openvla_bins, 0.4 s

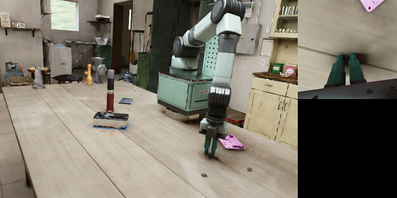R 234 203 852, -8 96 26, 89 19 -42, 14. Camera 420, 8 -96 -27

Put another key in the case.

129 119 125 128 128 128 26
